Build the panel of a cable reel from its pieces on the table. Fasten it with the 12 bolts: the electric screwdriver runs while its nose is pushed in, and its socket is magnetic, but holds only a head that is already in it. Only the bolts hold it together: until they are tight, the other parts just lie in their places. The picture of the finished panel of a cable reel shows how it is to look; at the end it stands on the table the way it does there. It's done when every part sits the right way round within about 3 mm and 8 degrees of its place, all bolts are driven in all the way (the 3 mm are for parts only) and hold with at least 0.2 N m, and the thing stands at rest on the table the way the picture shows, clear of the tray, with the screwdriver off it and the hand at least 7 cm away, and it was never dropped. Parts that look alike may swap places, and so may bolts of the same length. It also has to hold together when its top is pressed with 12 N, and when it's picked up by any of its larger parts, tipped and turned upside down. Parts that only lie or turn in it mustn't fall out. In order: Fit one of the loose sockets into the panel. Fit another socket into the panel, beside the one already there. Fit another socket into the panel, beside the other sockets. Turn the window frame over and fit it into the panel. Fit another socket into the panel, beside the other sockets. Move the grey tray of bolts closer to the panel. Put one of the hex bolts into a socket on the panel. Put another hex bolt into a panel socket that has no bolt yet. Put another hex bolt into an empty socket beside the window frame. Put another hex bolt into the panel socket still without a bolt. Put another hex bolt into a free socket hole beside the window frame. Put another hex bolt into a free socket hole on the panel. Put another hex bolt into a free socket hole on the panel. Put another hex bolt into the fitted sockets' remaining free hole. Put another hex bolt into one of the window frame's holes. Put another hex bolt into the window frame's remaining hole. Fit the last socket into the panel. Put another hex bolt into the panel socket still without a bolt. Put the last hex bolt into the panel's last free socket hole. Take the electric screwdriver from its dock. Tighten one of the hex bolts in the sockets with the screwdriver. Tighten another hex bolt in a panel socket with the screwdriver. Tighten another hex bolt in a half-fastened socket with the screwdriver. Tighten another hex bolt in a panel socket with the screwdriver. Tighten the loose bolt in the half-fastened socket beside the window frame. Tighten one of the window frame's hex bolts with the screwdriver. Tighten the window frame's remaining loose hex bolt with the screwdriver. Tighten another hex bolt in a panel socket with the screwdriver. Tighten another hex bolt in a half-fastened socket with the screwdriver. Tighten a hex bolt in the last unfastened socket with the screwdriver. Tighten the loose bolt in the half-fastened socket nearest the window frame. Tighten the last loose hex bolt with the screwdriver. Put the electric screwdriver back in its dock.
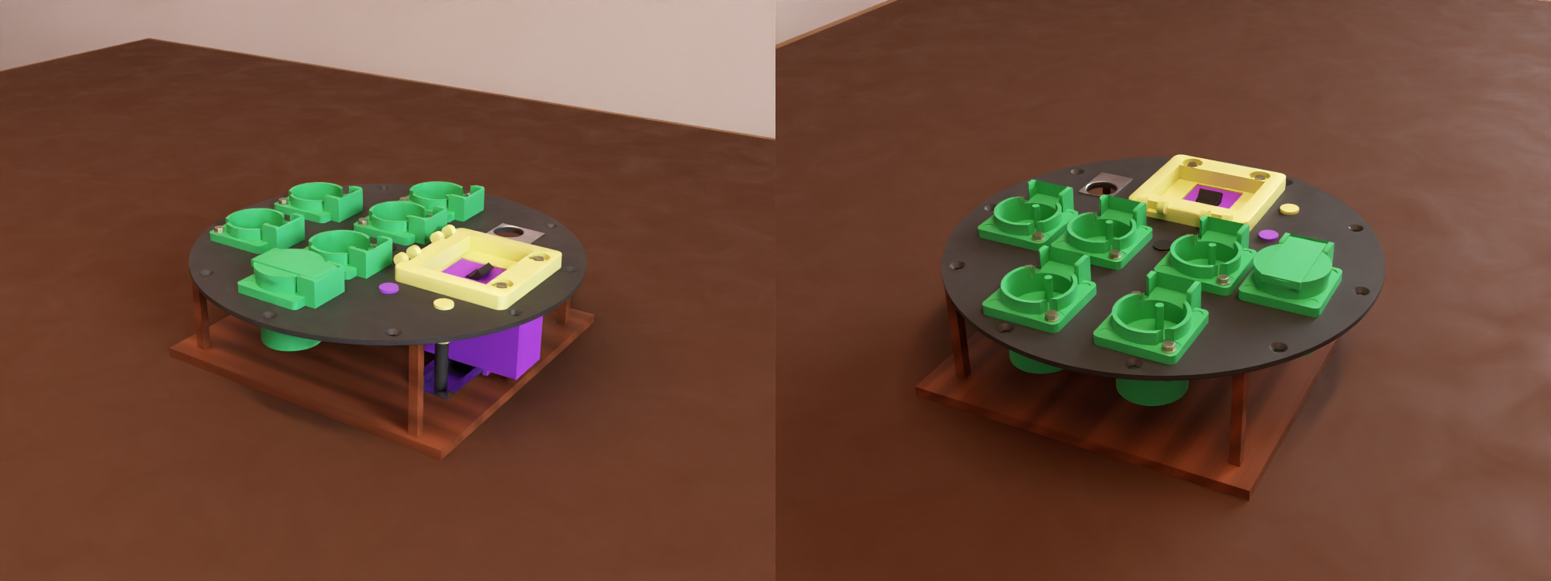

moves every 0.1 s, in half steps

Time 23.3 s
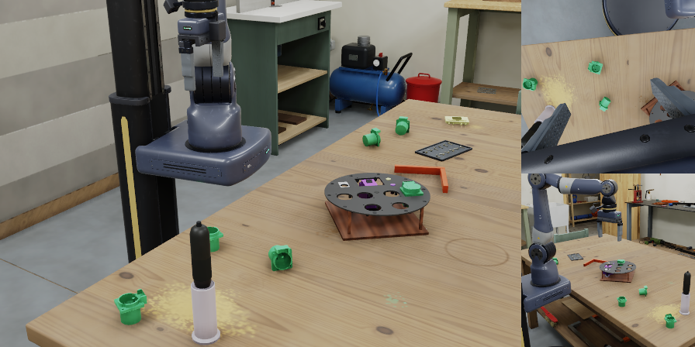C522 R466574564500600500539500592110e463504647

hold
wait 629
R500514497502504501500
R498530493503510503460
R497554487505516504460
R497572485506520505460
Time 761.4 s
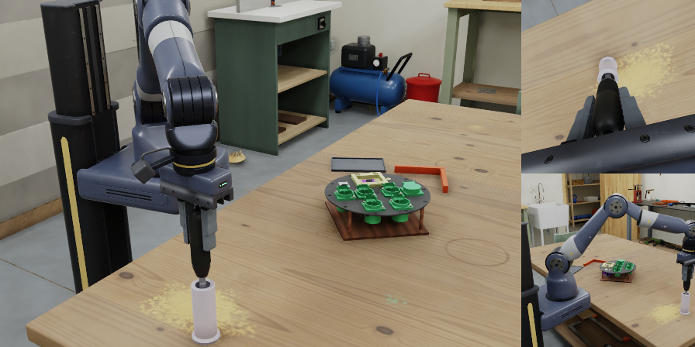C522 R470618472501600501421500561031e450532550

R500530503
R499524502
R499518502
R499510502
hold
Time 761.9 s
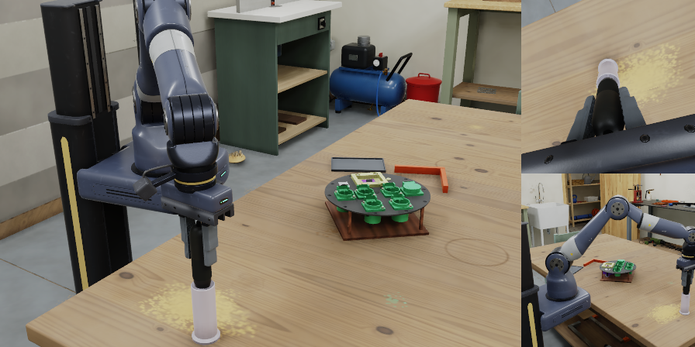C522 R470624472501600501421500561031e450534549

hold
hold
hold
R500498503500502500519
hold
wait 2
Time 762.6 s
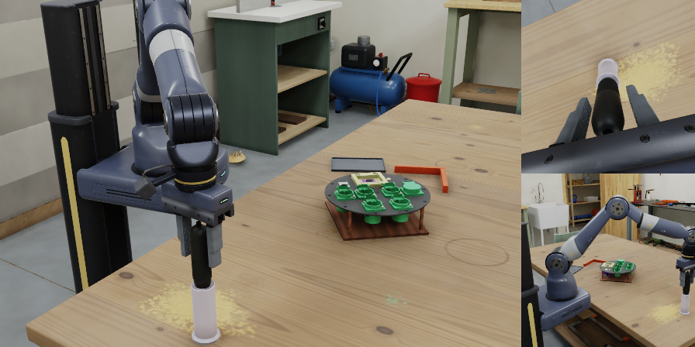C522 R470623473501600501422500562050e450534549

R499500502
hold
hold
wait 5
R499486502
R499466502
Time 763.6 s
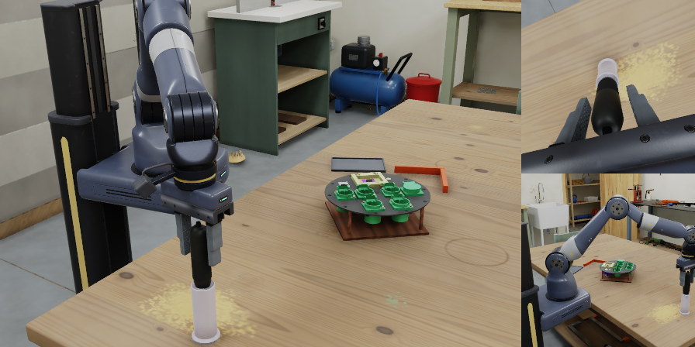C522 R470622473501600501422500562050e450534549

R499446502
R499432502
R500426500
R500430503
R500444503
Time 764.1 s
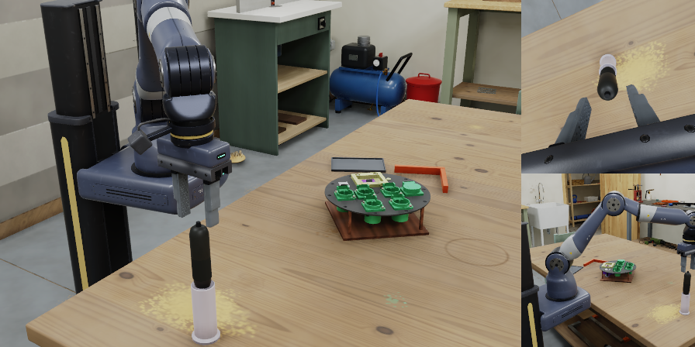C522 R470604473501600500422500562050e449530553

R499456502
R499474502
hold
hold
hold
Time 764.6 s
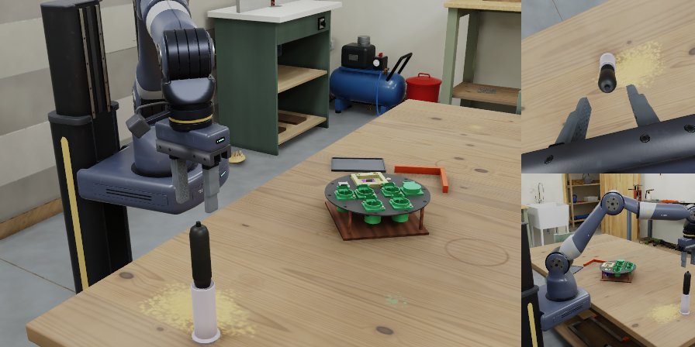C522 R469600473501600501422500562050e449529554

hold
hold
hold
hold
hold
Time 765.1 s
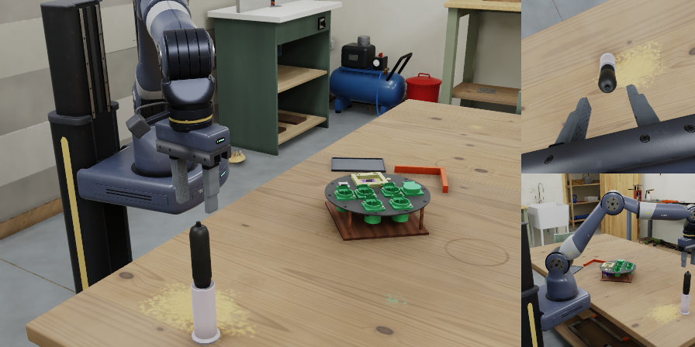C522 R469600473501600501422500562050e449529554

done
